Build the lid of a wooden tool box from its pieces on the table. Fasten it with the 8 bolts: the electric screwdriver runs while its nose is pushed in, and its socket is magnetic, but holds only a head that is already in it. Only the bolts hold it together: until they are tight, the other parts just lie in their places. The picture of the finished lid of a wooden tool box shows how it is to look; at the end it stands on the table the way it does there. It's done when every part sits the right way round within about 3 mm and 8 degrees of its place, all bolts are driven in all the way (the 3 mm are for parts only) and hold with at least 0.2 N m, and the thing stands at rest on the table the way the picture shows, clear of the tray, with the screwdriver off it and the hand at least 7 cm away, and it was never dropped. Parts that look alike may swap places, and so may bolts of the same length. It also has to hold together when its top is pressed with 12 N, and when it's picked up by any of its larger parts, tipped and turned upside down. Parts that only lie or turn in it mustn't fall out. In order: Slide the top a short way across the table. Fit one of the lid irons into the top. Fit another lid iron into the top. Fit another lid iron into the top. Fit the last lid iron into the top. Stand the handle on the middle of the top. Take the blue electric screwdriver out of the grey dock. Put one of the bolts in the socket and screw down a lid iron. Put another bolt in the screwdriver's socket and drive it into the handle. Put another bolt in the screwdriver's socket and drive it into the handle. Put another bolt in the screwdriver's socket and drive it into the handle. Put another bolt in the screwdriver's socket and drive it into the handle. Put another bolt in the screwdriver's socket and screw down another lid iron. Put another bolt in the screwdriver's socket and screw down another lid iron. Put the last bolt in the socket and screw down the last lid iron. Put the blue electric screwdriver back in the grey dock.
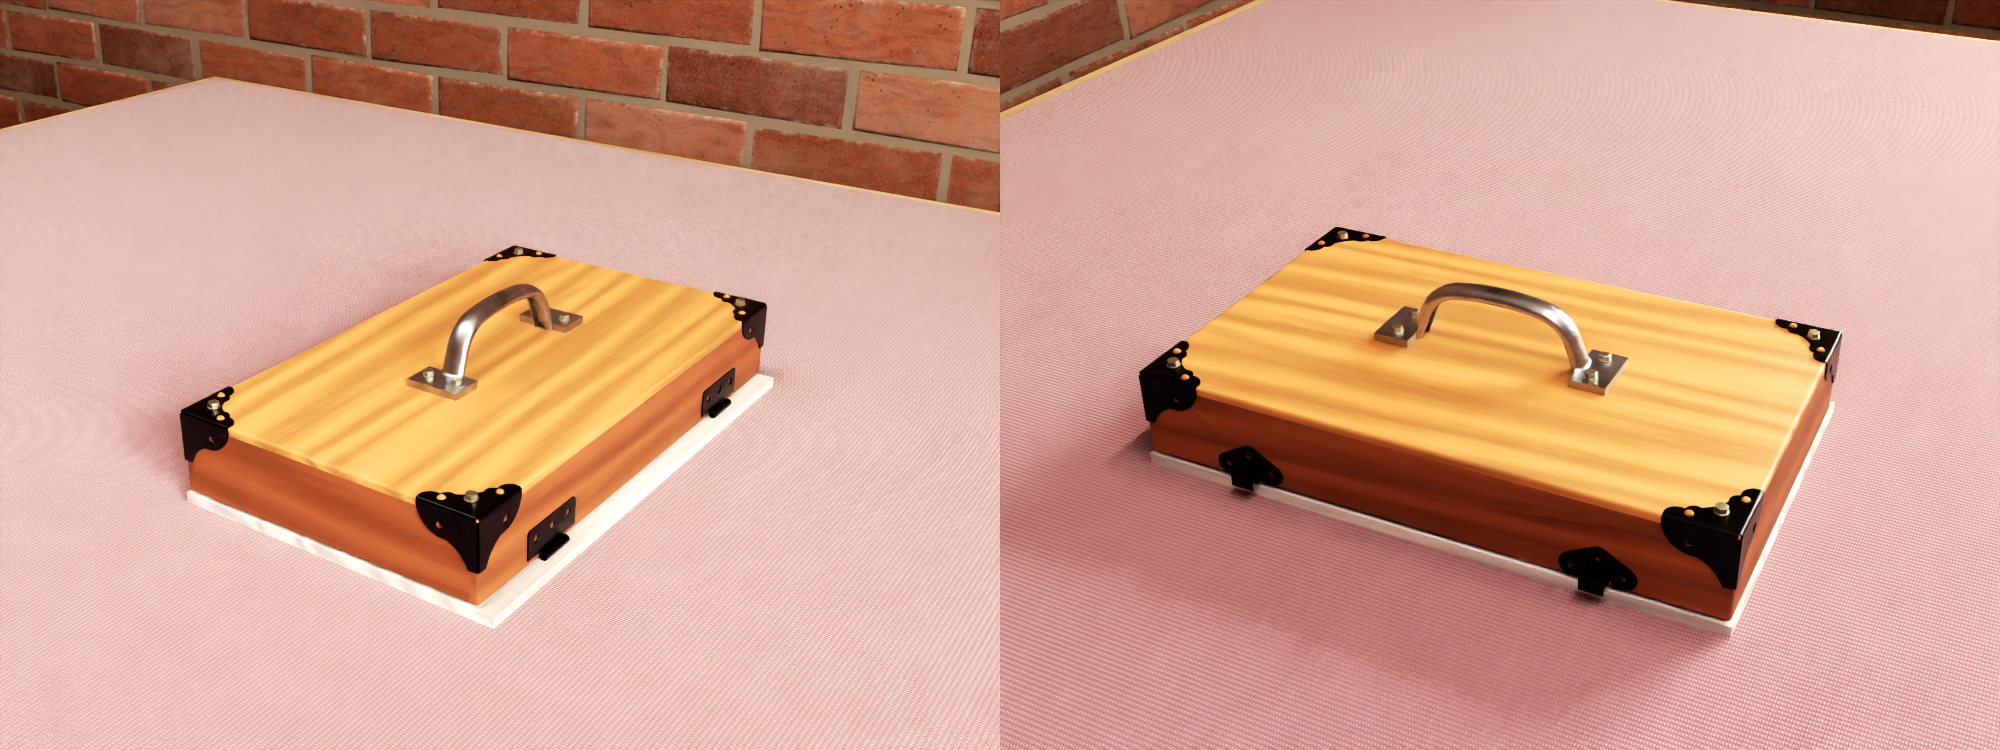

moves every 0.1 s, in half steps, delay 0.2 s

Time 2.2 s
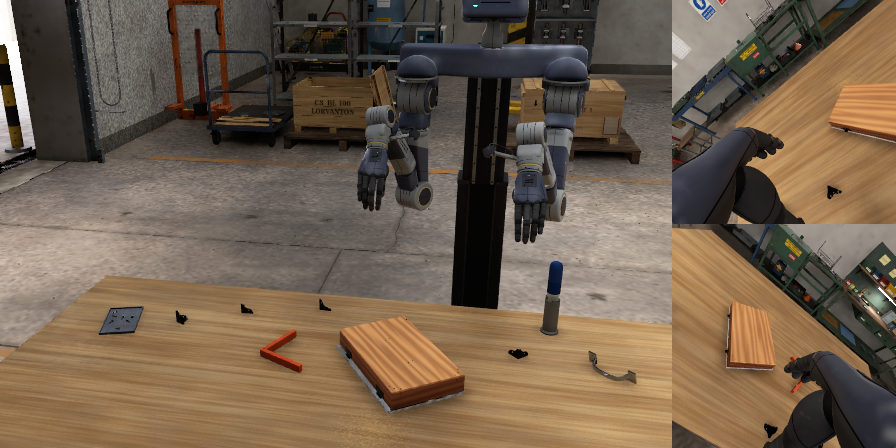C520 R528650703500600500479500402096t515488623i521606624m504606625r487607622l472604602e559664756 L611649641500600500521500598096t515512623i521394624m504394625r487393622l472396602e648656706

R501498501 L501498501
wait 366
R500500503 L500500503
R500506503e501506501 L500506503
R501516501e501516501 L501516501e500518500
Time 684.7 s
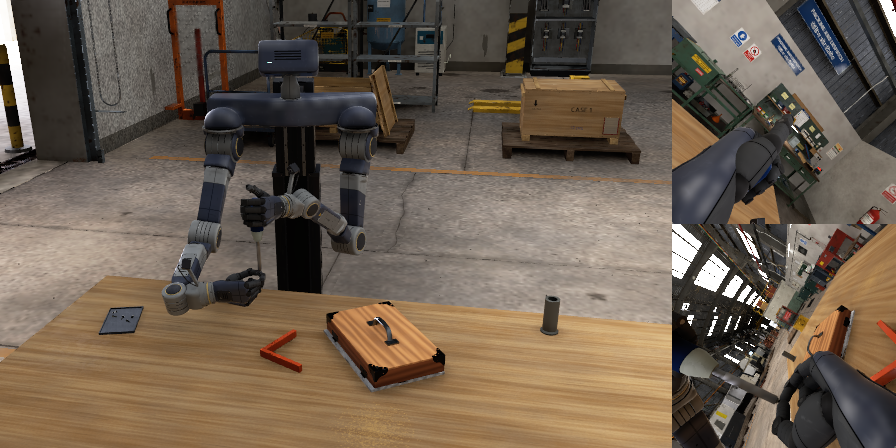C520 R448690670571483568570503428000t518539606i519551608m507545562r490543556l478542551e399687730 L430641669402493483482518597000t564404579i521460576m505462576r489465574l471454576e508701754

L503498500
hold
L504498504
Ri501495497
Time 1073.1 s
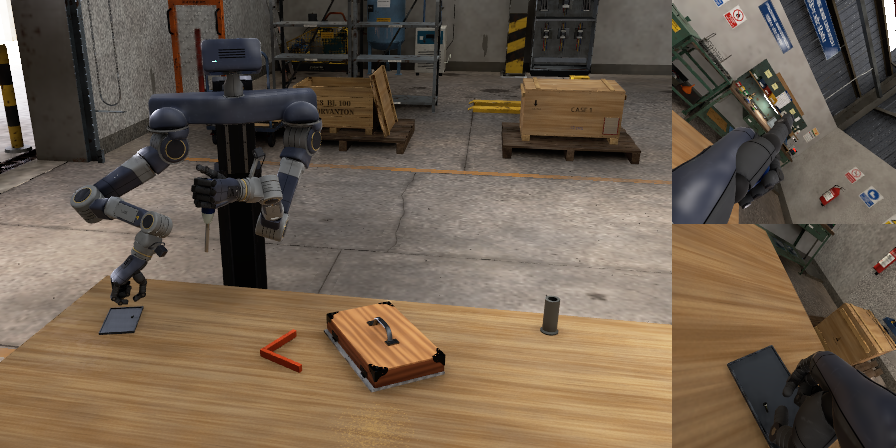C520 R351721685504600502414505449004t518533607i518561608m506544574r490540566l479539559e311667746 L402624667401484501499511599000t564404580i522466569m505467571r489468570l471455576e448686753

R500524503499524501500
R500522503499518501500 Li500498494
R500520503500512503500
R500520503500508503500
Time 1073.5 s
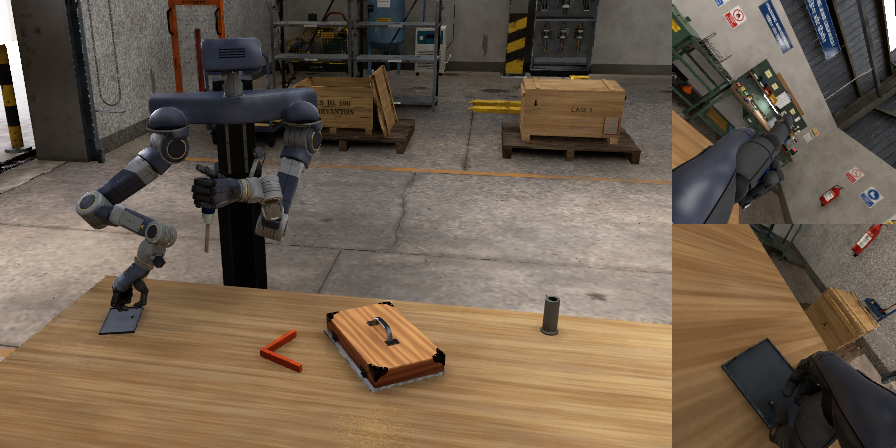C520 R351727685503600501407503465004t518533607i518561608m506544574r490540566l479539559e316672744 L402624666401484501499511599000t564404580i522467569m505467571r489468570l471455576e448686753

R501518501
R501512501
hold
hold
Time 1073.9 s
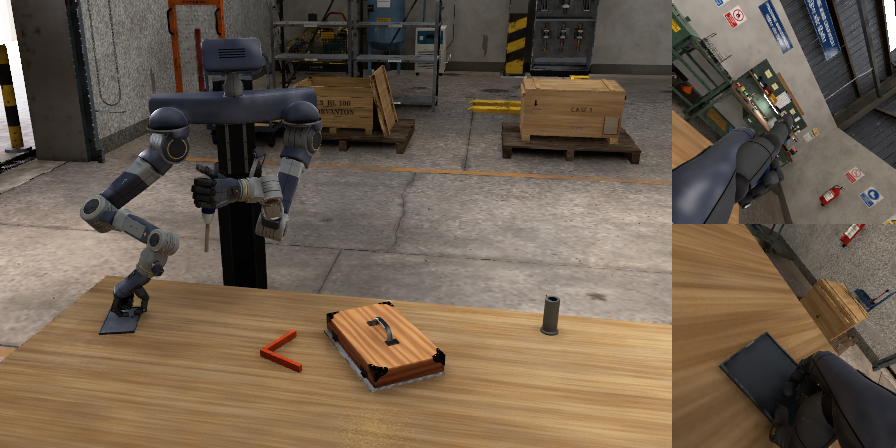C520 R351731685501600501405501469004t518533607i518561608m506544574r490540566l479539559e318674744 L402624667401484501499511599000t564404580i522467568m505467571r489468570l471455576e448686753

hold
Rt499500500
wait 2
R503500503
R503502503
hold
R501502501i500499500
Rt500504501i500495500
Ri501495500
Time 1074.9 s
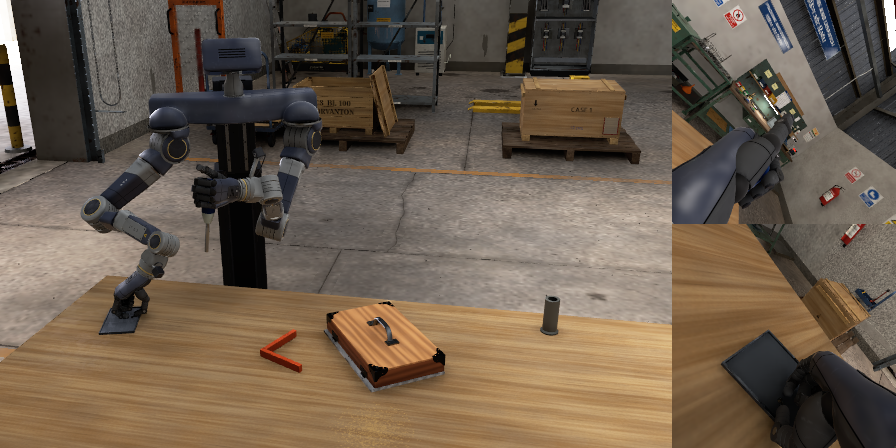C520 R351732685501600501405502469003t517534606i518561608m506544574r490540566l479539559e318674744 L402624667401484501499511599000t564404580i522467568m505467571r489468570l471455576e448686753

R500502503i501495500
Ri501495500
R503502503t500501500i500495500
R503504503t500501500i500496500
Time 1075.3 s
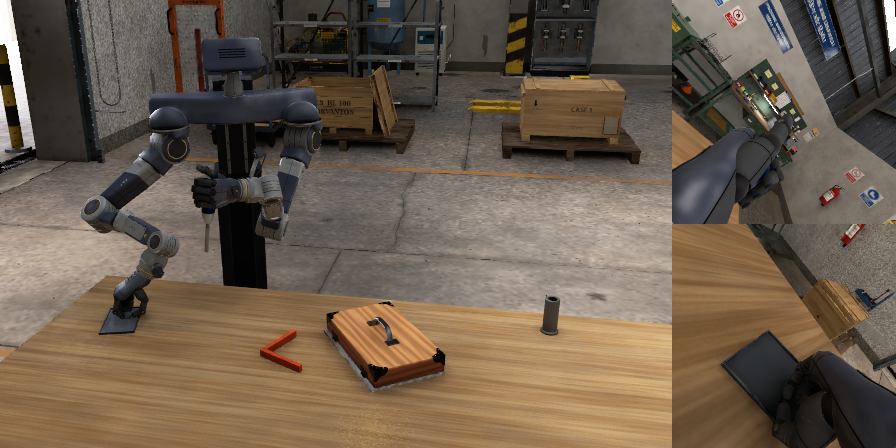C520 R351732685501600501405501469000t517538607i519555608m506544574r490540566l479539559e318674744 L402624667401484501499511599000t564404580i522467568m505467571r489468570l471455576e448686753

Rt500503500
Rt501501499i500499499
Rt501503497i501497498m500500498r500501498l500500499
Rt501504497i501496498m500500497r500500497l500500497
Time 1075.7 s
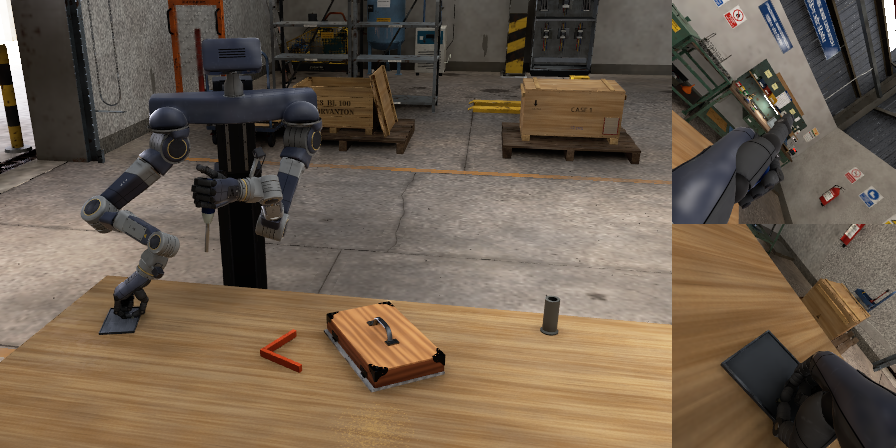C520 R351732685501600501405501469000t517539607i519552607m506544574r490540566l479539559e318674744 L402624667401484501499511599000t564404580i522467568m505467571r489468570l471455576e448686753

R499502501499500501500m500500497
R496502499497500503500m500500497r500500497
R490504496497500506500m500500497r500500497l501501498
R487504496499500507500m500500497l501501498
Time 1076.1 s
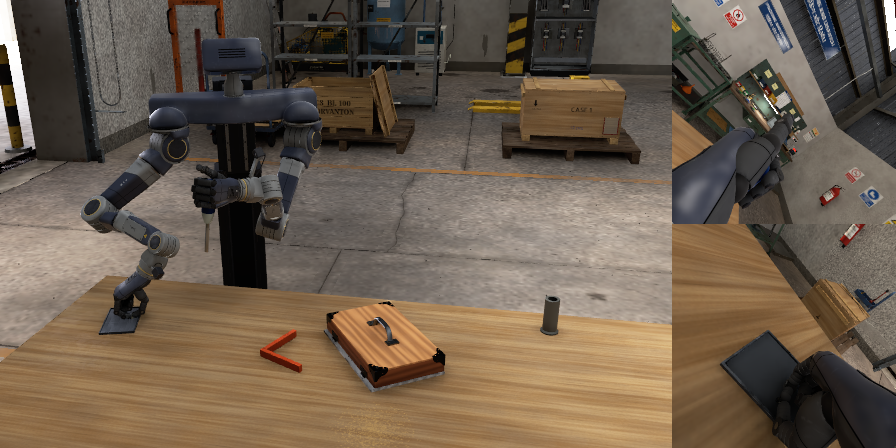C520 R350732685500600500405500469000t517538606i520552607m506544571r490540563l479539556e318674744 L402624667401484501499511599000t564404580i522467568m505467571r489468570l471455576e448686753

R487502496499500507500m500500497r500500497l501501498
R487504496499500507500m500500497l500500498
R487504496498500509500m500500497r500501497l500500498
R489504498m500500497
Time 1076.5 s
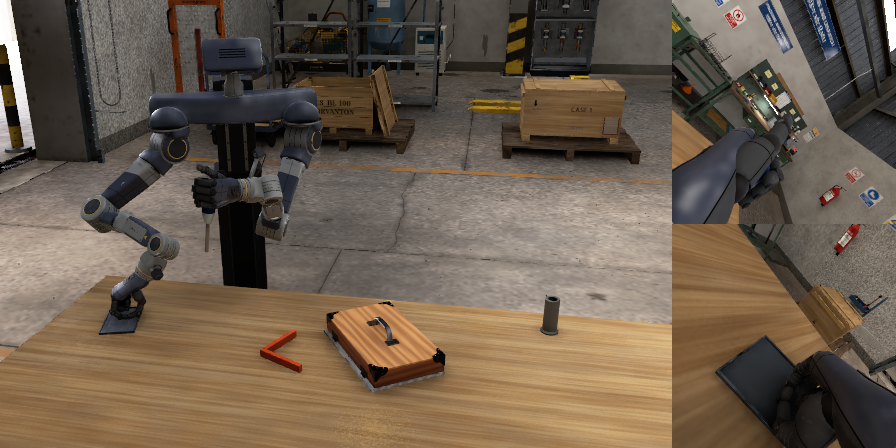C520 R347732683495600498405495469000t517538606i520551607m506544567r490540560l479540554e318673744 L402624667401484501499511599000t564404580i522467568m505467571r489468570l471455576e448686753

R493504499499500504500t500502499i500498499m500500499r500500499
Rt500499500i500501500m500500502r500499501l500500501
Rt500498500i500502500
R499502501t500497500r500500501
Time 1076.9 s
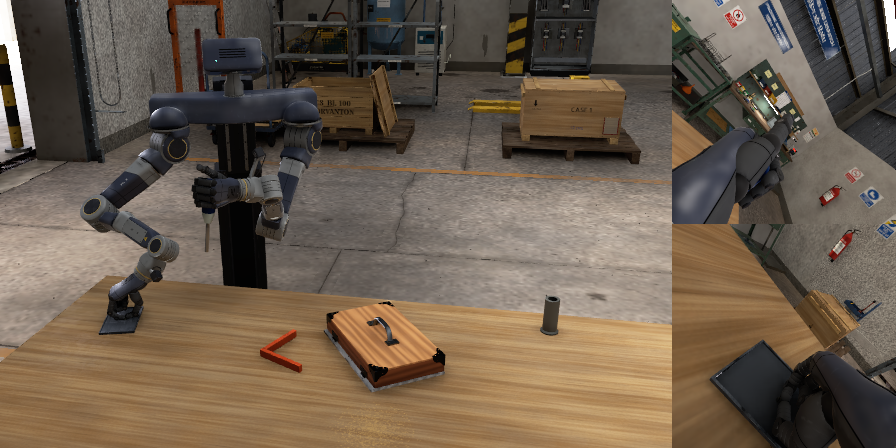C520 R346732683492600497405491469000t517538605i519552607m507544565r490540558l479540553e318673743 L402624667401484501499511599000t564404580i522467568m505467571r489468570l471455576e448686753

Rt500498501
Ri500502501
Rt500498502
R501502499t500499502i499502501m500500503r500500503l501499502
R503502497t500503502i499498501m500500507r500500507l500499506
hold
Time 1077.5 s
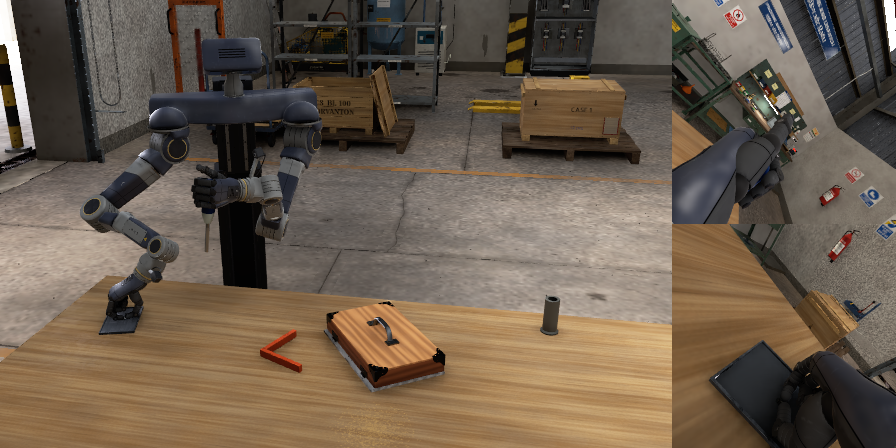C520 R345733683492600497405491469000t517537605i520553607m506544567r490540559l479540554e318673743 L402624667401484501499511599000t564404580i522467568m505467571r489468570l471455576e448686753

Rt501503502i500497501
Rt501499500i500499500r500500501
Rt501502498i500498498m500500499r500500498l501500499
Rt501503498i501496498m500500497r500500497l501500497
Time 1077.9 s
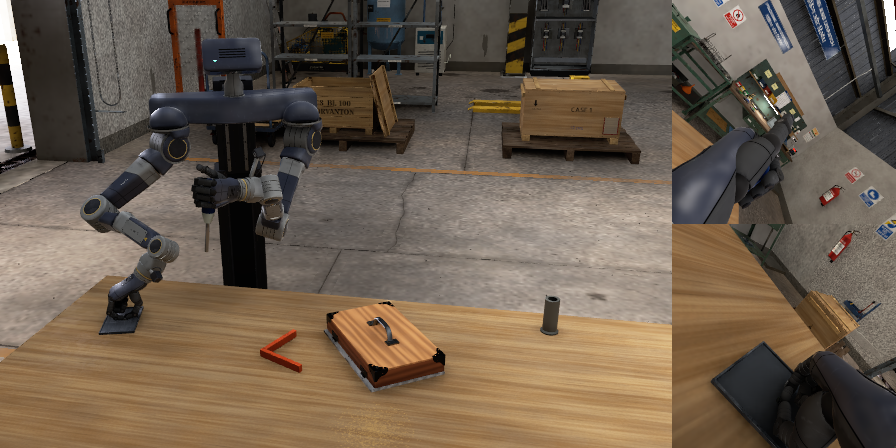C520 R346732682492600497405491469000t517539606i519553608m507544574r490540566l478539559e318673743 L402624667401484501499511599000t564404580i522467568m505467571r489468570l471455576e448686753

Rr500500497
Rm500500497r500500497l501500497
Rm500500497r500500497
Rm500500497r500500497l500500498e711702657
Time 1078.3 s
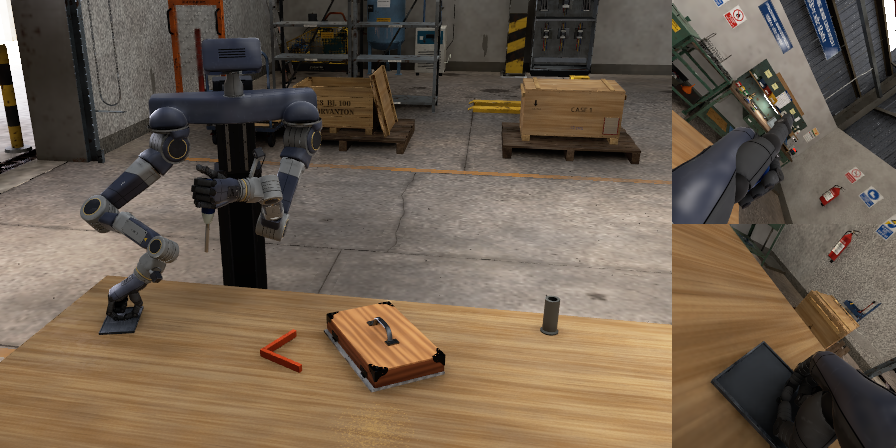C520 R346732682492600497405491469000t517539605i519552607m507544571r490540563l479539557e318673743 L402624667401484501499511599000t564404580i522467568m505467571r489468570l471455576e448686753

R501500501m500500497r500500497l500500498
R471500530t501504499i500496498m500500497l500500498
R459498543m500500497r500501497l500501498
R484488521t501505498m500500497l500501498
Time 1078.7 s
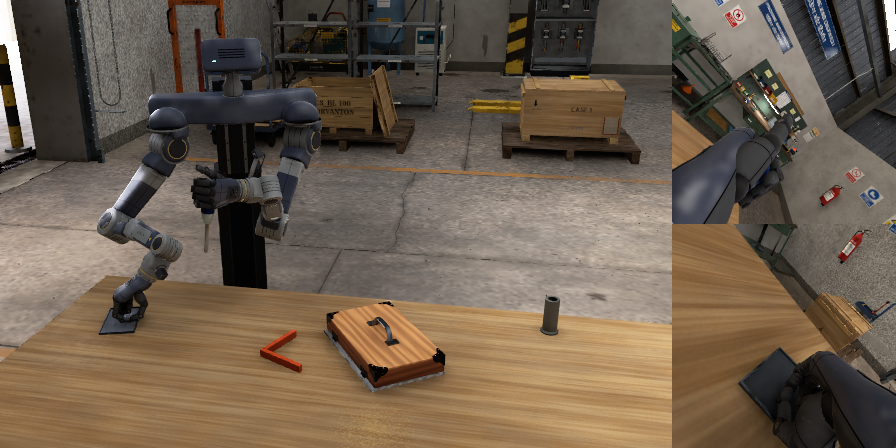C520 R348731680494600496406493468000t517539606i519552607m507544567r490540559l479539554e341696760 L402624666401484501499511599000t564404580i522467568m505467571r489468570l471455576e448687753

R497476500m500500497
R500470500m500501498r500501499l500501499
R501472501l500501499
Rr499501499
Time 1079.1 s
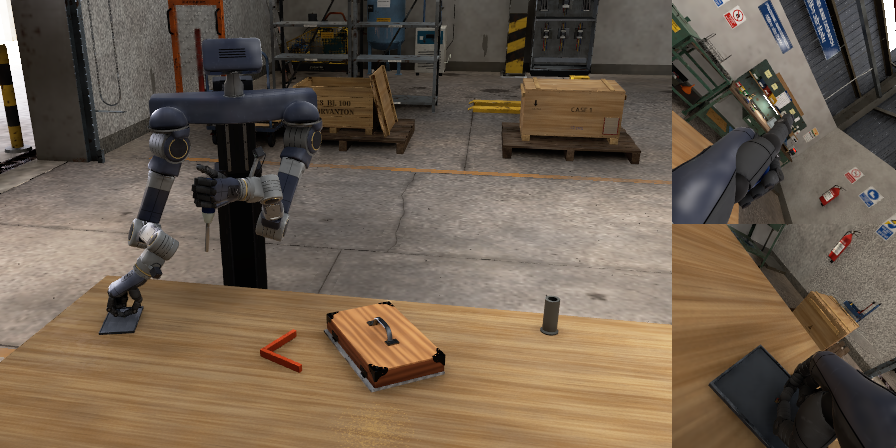C520 R346727682492600497405491469000t517539606i519552608m507544563r490541557l479541552e343697761 L402624666401484501499511599000t564404580i522467568m505467571r489468570l471455576e448686753

Rr499501499l500501499
hold
Rr500501499
hold
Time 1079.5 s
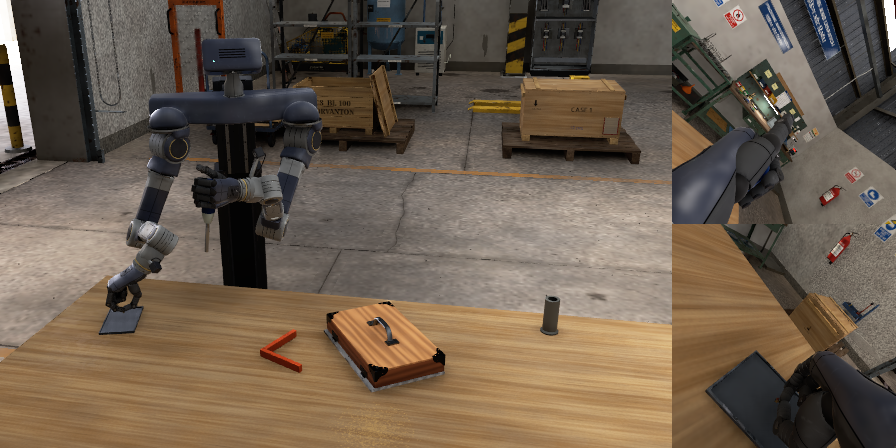C520 R346726682492600497405491469000t517539606i519552608m507545563r490542556l478542551e343697760 L402624666401484501499511599000t564404580i522467568m505467571r489468570l471455576e448686753

hold
Rr500501500
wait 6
Rt500504498
hold
hold
hold
hold
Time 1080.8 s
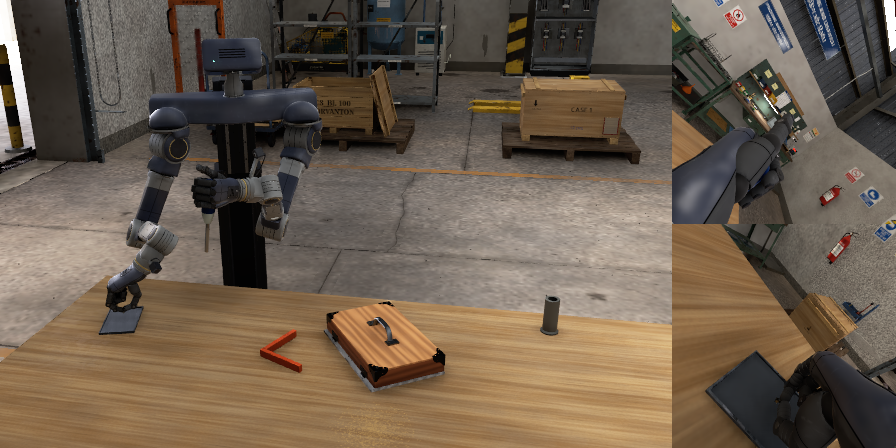C520 R346726682492600497405491469000t517539606i519552608m507545563r490543556l478542551e343697760 L402624667401484501499511599000t564404580i522467568m505467571r489468570l471455576e448686753

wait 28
R501492501
R504478501499498499500 L502496504
R513468498496492499500 L500494506
R528474496491484498500e496500502 L499494507
R539482492488476495500 L499494507
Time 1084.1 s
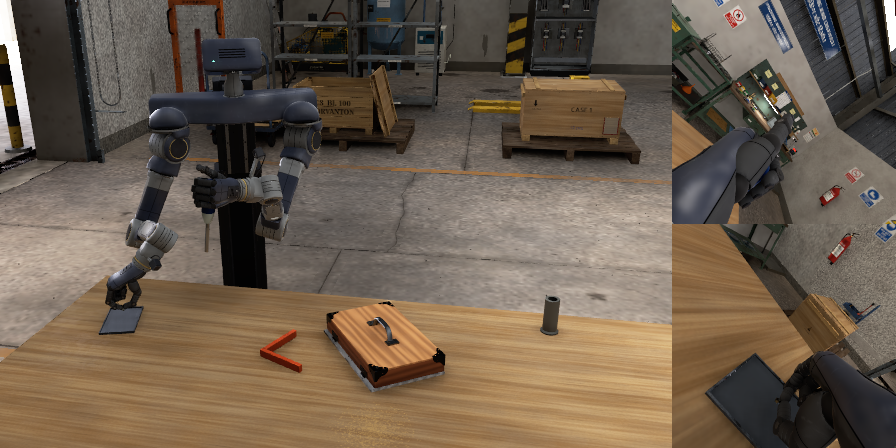C520 R347722681492600496406491467000t517539606i519552608m507545563r490543556l478542551e343697760 L402624667401484501499511599000t564404580i522467568m505467571r489468570l471455576e448686753

R546484490485472492500 L499494507
R552482490483470492500
R553482488483468492500e509508529 L499494504
R550482489484468491500 L500494506
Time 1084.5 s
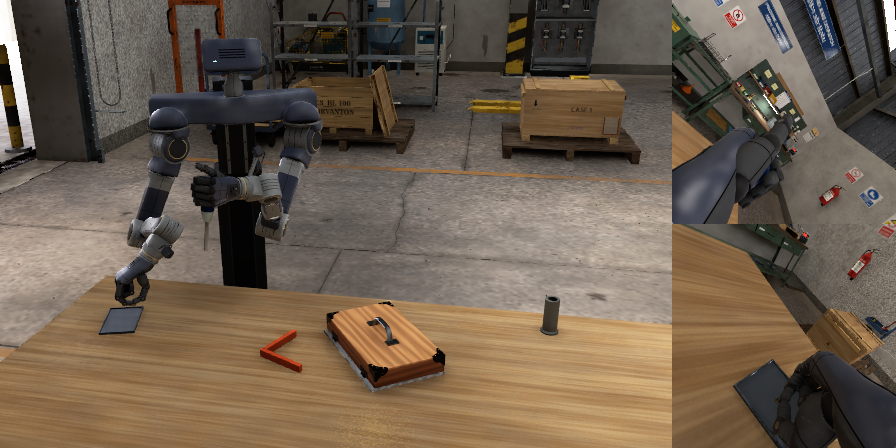C520 R357718678499599485414491449000t517539606i519552608m507545563r490543556l478542551e344699764 L402623667401484501499511599000t564404580i522467568m505467571r489468570l471455576e448687753

R545484492485468487500 L499494507
R542484495485468484500e515510537
R541484496485468484500 L497494506499500499500
R541484496486470482500 L497492506
